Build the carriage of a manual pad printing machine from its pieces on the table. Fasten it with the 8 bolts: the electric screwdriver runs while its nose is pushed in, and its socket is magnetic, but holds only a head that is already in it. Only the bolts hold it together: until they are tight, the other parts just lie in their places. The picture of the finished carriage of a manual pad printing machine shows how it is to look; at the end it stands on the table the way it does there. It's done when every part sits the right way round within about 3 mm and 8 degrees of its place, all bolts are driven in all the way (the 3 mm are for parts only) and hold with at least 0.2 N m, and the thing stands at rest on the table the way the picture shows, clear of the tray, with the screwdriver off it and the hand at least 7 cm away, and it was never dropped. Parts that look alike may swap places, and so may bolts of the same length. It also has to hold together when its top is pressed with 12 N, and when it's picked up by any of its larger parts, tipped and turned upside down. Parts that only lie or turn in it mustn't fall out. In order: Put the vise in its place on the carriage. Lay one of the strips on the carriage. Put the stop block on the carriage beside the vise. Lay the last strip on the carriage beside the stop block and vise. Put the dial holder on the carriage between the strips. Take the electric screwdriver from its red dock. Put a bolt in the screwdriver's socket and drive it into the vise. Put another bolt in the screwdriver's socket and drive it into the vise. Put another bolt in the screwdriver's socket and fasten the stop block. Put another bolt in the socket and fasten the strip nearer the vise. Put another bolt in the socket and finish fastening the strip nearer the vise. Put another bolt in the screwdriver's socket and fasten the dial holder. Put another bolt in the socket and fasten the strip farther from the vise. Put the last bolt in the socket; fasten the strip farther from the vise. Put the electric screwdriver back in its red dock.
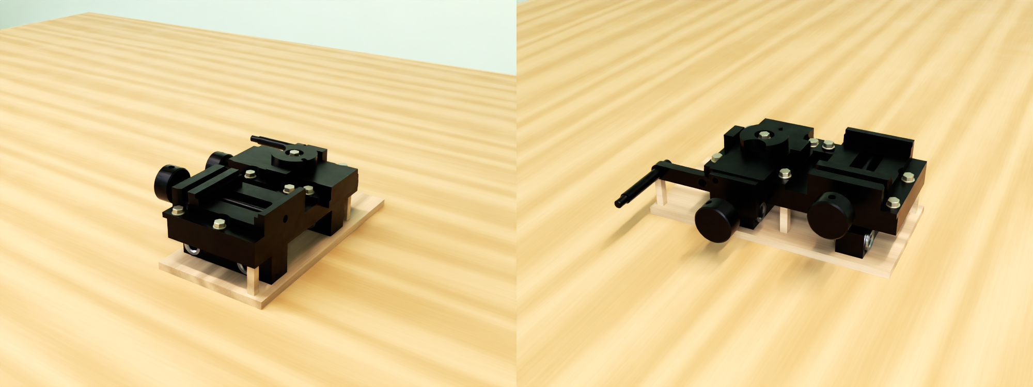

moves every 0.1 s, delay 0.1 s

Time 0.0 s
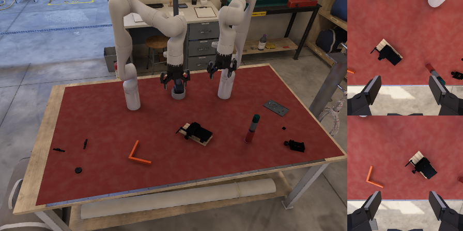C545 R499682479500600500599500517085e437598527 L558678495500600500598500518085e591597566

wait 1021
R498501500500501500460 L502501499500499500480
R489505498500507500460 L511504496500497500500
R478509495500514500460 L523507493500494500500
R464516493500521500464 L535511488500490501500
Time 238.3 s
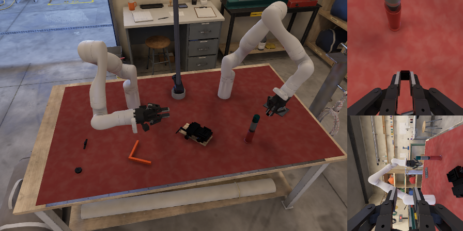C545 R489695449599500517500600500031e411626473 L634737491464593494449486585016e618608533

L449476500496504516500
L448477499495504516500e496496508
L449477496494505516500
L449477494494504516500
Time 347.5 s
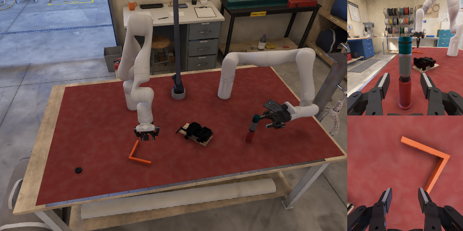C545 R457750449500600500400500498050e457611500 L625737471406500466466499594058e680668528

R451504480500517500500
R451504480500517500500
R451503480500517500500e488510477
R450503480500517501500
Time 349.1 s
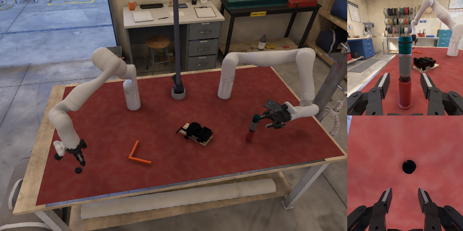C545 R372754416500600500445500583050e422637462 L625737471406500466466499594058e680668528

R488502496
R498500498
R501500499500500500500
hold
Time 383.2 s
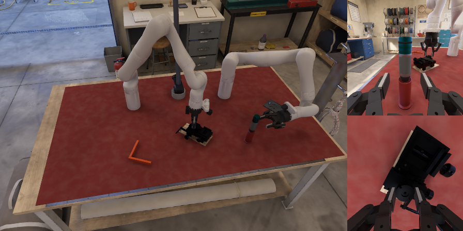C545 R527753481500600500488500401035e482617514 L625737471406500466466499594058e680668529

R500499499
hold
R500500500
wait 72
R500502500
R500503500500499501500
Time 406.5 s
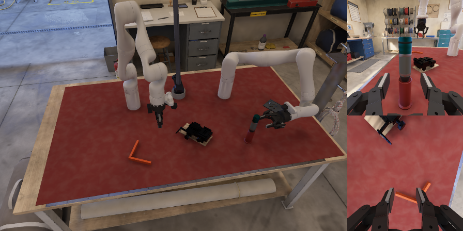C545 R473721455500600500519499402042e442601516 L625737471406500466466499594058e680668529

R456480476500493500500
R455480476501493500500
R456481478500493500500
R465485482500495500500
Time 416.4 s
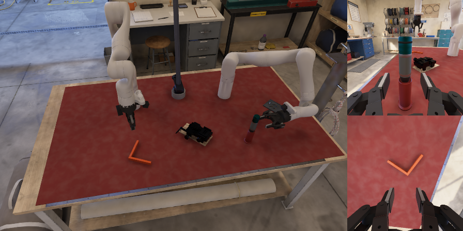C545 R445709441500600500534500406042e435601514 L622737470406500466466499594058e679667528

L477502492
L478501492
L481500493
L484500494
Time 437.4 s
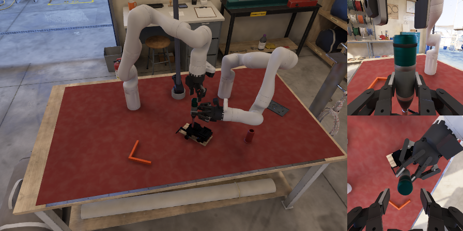C545 R524691470500600501549501413058e461606514 L523712470402500518518499598033e629647491

R500518500
R500515500
R500511501
R500507500
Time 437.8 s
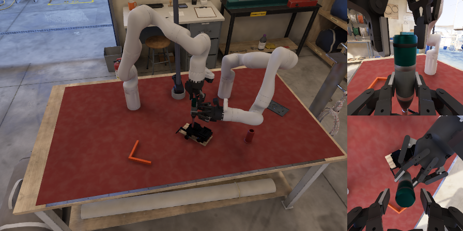C545 R524698470500600501549501413058e461607514 L523712470402500518518499598033e629647491

R500505500
R500503500
R500502500
R500501500
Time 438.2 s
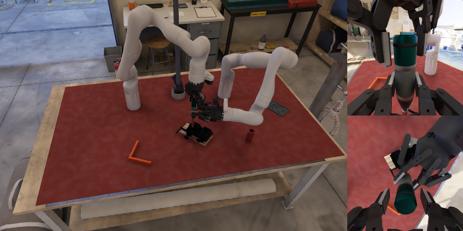C545 R524700470500600501549501413058e461607514 L523712470402500518518499598033e629647491

R500501500500500500460
R500500500500500500460
R500500500500500500460
R500500500500500500465
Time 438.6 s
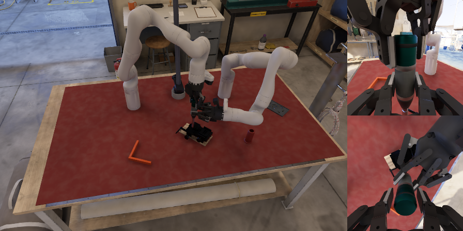C545 R524700470500600501549501413033e461607514 L523712470402500518518499598033e629647491

hold
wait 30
L500500500500500500519
hold
hold
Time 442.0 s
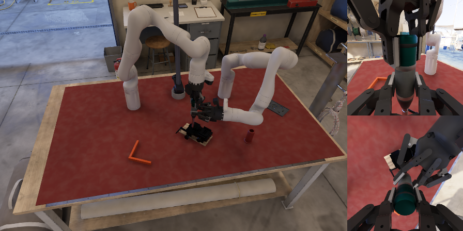C545 R524700470500600501549500413033e461607514 L523712470402500518518499598034e629647491

hold
hold
hold
L502500500
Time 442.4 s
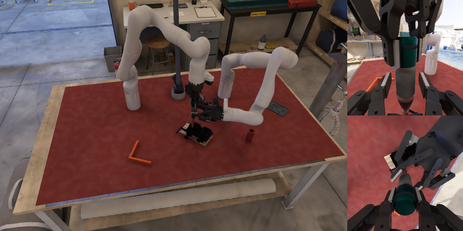C545 R524701470500600501549501413033e461607514 L523711470402500518518499598052e629647491

L507500499
L513500497e504499503
L520500496
L529500497501500499500
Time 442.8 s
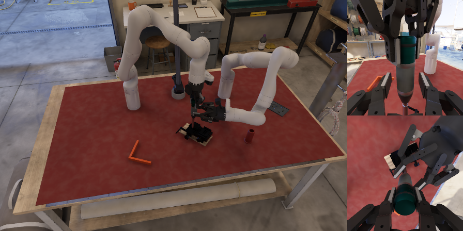C545 R524700470500600501549501413033e461607514 L528711469402500518518499598052e631647493

L541503499503500497500
L549507505507500492460
L552512512512500487500e507479521
L551514518515499484500
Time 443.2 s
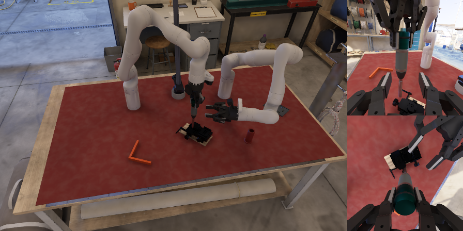C545 R524700470500600501549501413033e461607514 L547714471402509518517487598049e637642500

L551515521516498482500
L551514523517497480500
L549515523517497480500
L548515523517496480500
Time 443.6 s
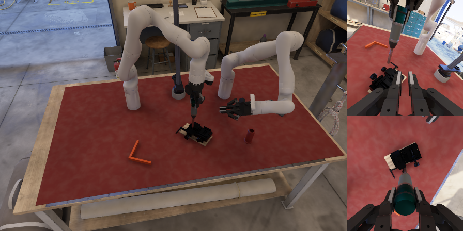C545 R524700470500600501549501413033e461607514 L569721480407531518505461592012e637631510

L548515523516494480500e487478517
L549514523515493479500
L548515523515492479500
L548515522515491479500
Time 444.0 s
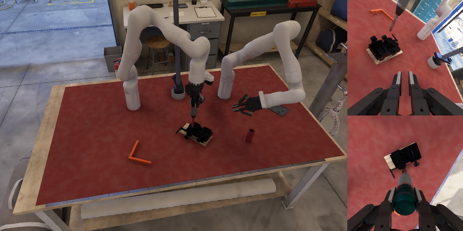C545 R524700470500600501549501413033e461607514 L589727489417553518481444581012e632623517

L549516522514490480500
L551516521513489480500
L552517522513488480500
L552517523512487479500
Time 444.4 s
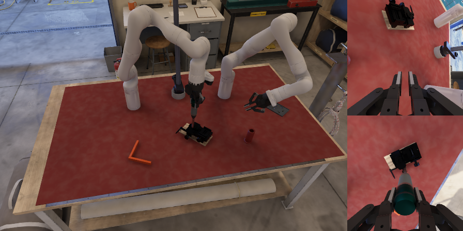C545 R524700470500600501549501413033e461607514 L611734498432571517452439563012e630618522

L552516523511487479500e489491506
L552515523510486479500
L551515523509485480500
L551516523508484480500
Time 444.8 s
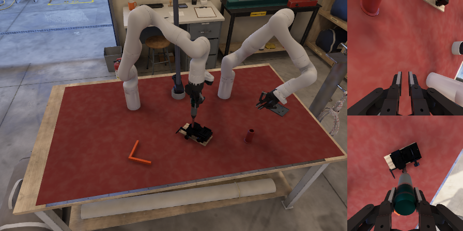C545 R524700470500600501549501413033e461607514 L633741507451586516425449541012e627615525

L550517523507484479500
L550516523506483479500
L551514523505483480500e493498499
L553513523503483480500
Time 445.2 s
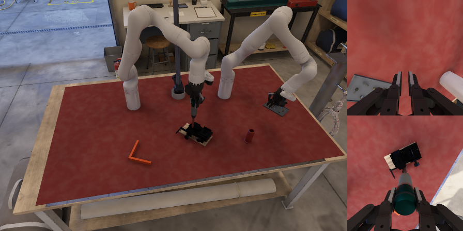C545 R524700470500600501549501413033e461607514 L654747517472595515406470516012e625614526

L552514522502483480500
L547514520502483481500
L537511515501486484500
L524507510500491489500
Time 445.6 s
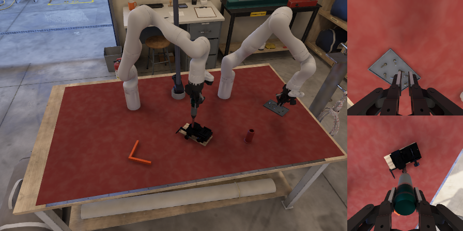C545 R524700470500600501549501413033e461607514 L674753525493599513400494492012e626615525

L511503504
hold
L500501500
L500500500500500499500
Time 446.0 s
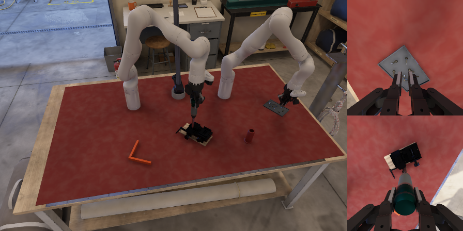C545 R524700470500600501549501413033e461607514 L677754526498599512401499489012e626615525

hold
hold
hold
hold
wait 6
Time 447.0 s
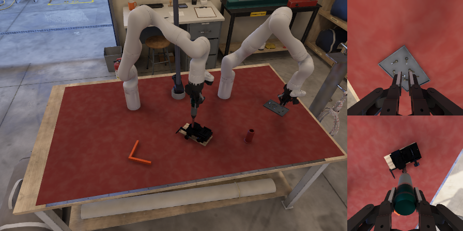C545 R524700470500600501549501413033e461607514 L677754526498599512401500489012e626615525

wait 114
L500505501
L499516502500499500500
L498526504500498500500
L497530505500497500500
L497527504
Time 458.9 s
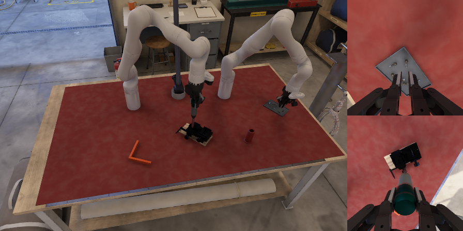C545 R524700470500600501549501413033e461607514 L677761527498599512401500487012e632619522

L498519502
L500510501
L499506500
L500504499
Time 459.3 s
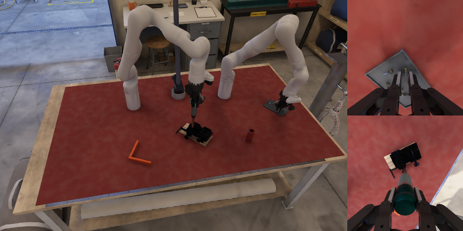C545 R524700470500600501549501413033e461607514 L676769528498599512401499486012e635622520

hold
L500501500
L499500500500500500488
hold
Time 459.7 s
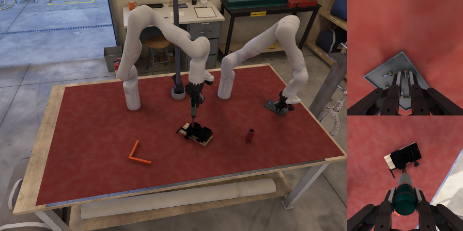C545 R524700470500600501549501413033e461607514 L676769528498599512401500486012e635623520

hold
hold
hold
L500493500e494497499
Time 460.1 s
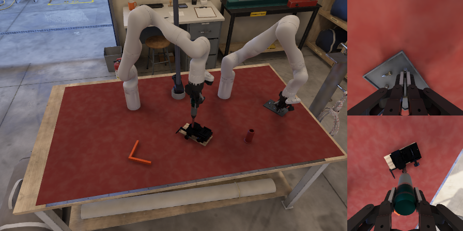C545 R524700470500600501549501413033e461607514 L676769528498599512401500486003e635623520

L500484499
L501479499
L500481500
L499488500
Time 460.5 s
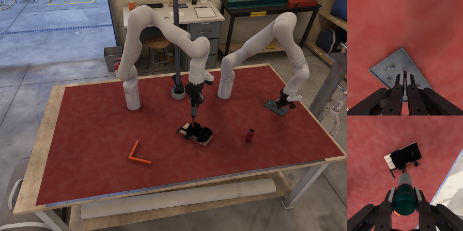C545 R524700470500600501549501413033e461607514 L675762528498599512401500486003e630619522

hold
hold
hold
hold
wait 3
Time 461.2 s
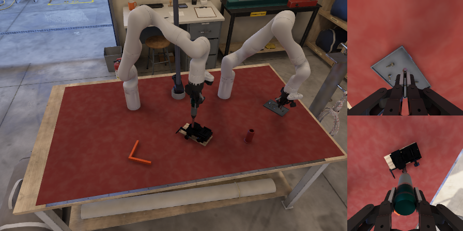C545 R524700470500600501549501413033e461607514 L675761528498599512401499486003e629618522

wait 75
R504496504 L497496499500502501500
R511490510 L490489496501505503500
R520484519 L477486490502511508500
R526478526 L463488484503519513500
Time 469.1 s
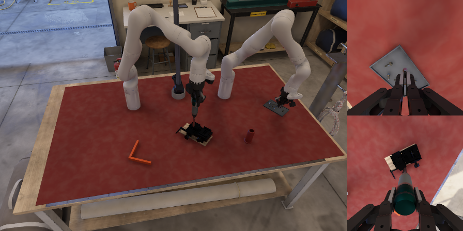C545 R527698473500600501549501413033e463607515 L672758526495599513400496491003e627616523

R530476530 L453491481503524517500
R532475530 L449492480503525519500
R526481524 L448493480502525520500e498505489
R516490515 L449493479500525521500
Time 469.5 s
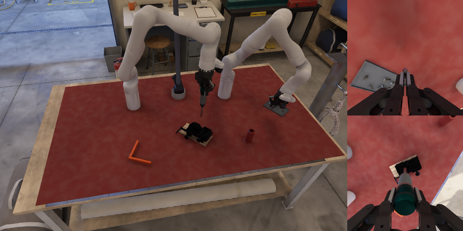C545 R540688485500600501549501413033e470609517 L652754519478595522407473524003e624616521

R507498506 L450493480498524521500
R504499504 L450494481497523522500
L449494481496523523500
R502498502 L449494480495522523500e508514485
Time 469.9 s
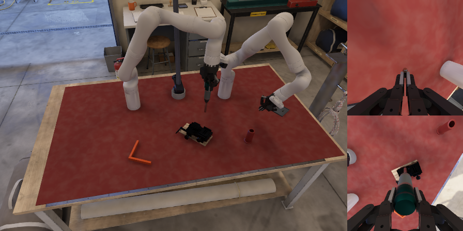C545 R543687488500600501549501413033e471610518 L631751511460586531433450554003e626620517

L449493480494521523500
L450493481493520524500
L450493481492519525500
L450493480490517525500
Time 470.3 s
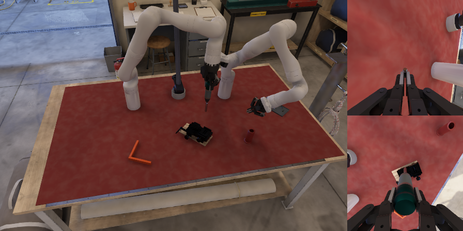C545 R543687488500600501549501413033e471610518 L610747503444574538472440575003e629626511

L449493479489516525500
L449493480489516525500e510524480
L448493480488515526500
L448493478487513526500
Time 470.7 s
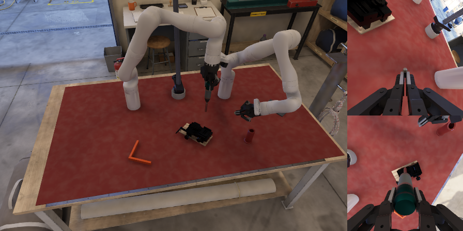C545 R543687488500600501549501413033e471610518 L588744495431557544513449585003e634636503

L449494478487511526500
L449493479486510526500e508535477
L449493481486509526500
L450493484486507524500
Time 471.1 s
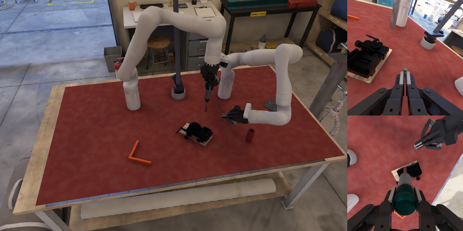C545 R543687488500600501549501413033e471610518 L566741486421538548542477588003e637650494

L456494492490505519500
L467496501494502510500
L476498507497500504500
L482499509499499501500
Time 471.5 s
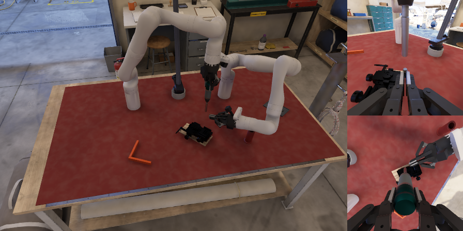C545 R543687488500600501549501413033e471610518 L550738484417525550551499586003e636656489

L489500507
hold
hold
hold
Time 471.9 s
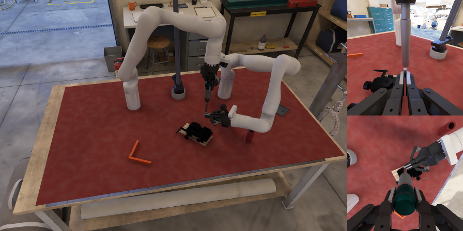C545 R543687488500600501549501413033e471610518 L546738487417525549550499586003e635655489

hold
hold
L500500500
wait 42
R500501500
R499504500
R499505500 L500499500
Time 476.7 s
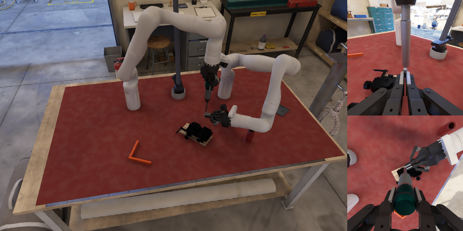C545 R543688488500600501549501413033e471610518 L546738487417525549550499586003e635655489

R499503499e500499503
R499502500
R499502500
R500503500
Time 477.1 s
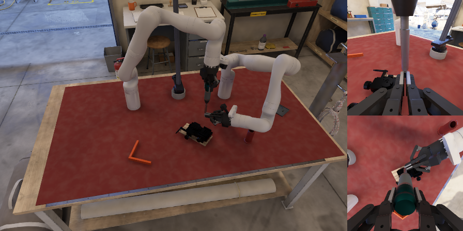C545 R543689488501600501549500413033e471609519 L546738487417526549550499586003e635655490

R500503500 L500500500
R500505500
R499507500
R499508500
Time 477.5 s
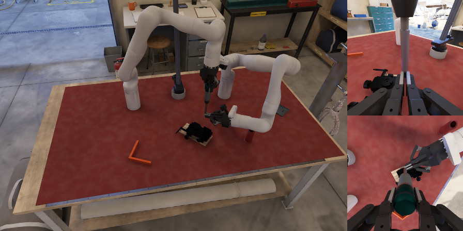C545 R543690488501600501549500413033e471609519 L546739487417526549550499586003e635655489

hold
hold
hold
hold
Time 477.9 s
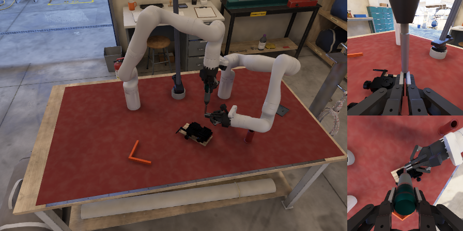C545 R543691488501600501550500413033e471609519 L546739487417526549551499586003e635655489

hold
hold
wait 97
R500503500 L500499500500500501514
R500502500 L500499500500500501506
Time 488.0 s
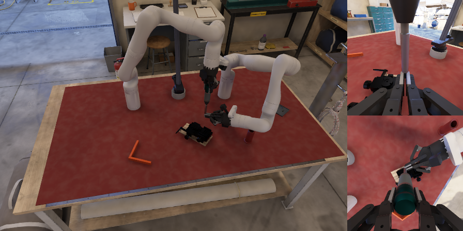C545 R543691488501600501549500413033e471609519 L546739487417526549550499586003e635655489

R500501500
R500499498
R501496500
L504501498
